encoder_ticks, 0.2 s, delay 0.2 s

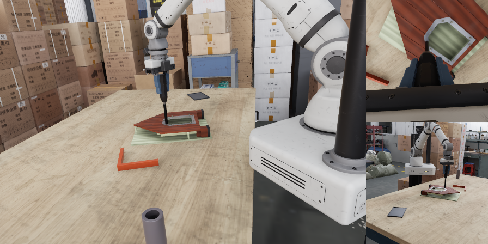R joints -24 40 86 0 54 8, 615 245 189, 0 0 -100, 28 -96 0, 30. Torso joints 503. Base. Camera -352 619 427, 85 -40 -34, -45 -89 -8
1775,2498,3027,2043,2664,2139,30,503,0,0,2048

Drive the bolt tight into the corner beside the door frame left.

1775,2503,3029,2044,2659,2139,0,502,0,0,2048
